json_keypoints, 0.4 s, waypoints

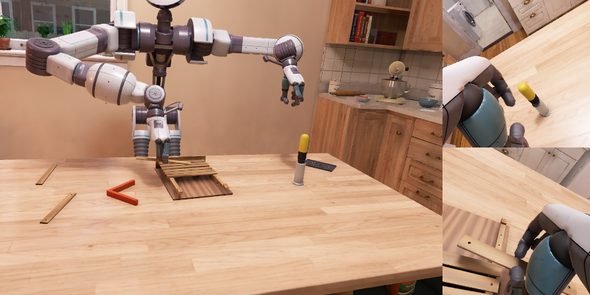R 677 -68 92, -1 10 -100, 99 -13 -3, 7, tips 25 37 133, 27 74 135, 9 56 78. L 598 477 305, 0 0 -100, -99 -12 0, 18, tips 24 -31 134, 25 -85 136, 8 -55 93. Base. Camera 1924 -261 539, -91 30 -29, 29 95 8
{"right": {"points": [678.3, -79.4, 211.1, 663.1, -66.1, 92.0, 690.1, -69.6, 91.3], "thumb": [24.6, 37.5, 133.4], "index": [27.2, 74.0, 135.5], "middle": [8.5, 56.1, 78.3]}, "left": {"points": [597.6, 476.7, 424.7, 579.1, 474.7, 304.6, 617.1, 479.3, 304.8], "thumb": [24.4, -31.2, 133.5], "index": [25.5, -85.0, 135.6], "middle": [8.5, -54.6, 92.9]}, "base": [0.0, 0.0, 0.000]}

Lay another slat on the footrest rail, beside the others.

{"right": {"points": [698.4, 11.2, 202.2, 687.3, 25.7, 83.2, 707.3, 26.6, 83.1], "thumb": [25.2, 43.0, 131.3], "index": [27.7, 69.6, 133.2], "middle": [8.5, 55.5, 78.6]}, "left": {"points": [597.2, 476.9, 424.8, 578.7, 474.7, 304.7, 616.9, 479.3, 304.9], "thumb": [24.5, -31.0, 133.5], "index": [25.7, -85.0, 135.6], "middle": [8.5, -54.7, 93.1]}, "base": [0.0, 0.1, 0.000]}
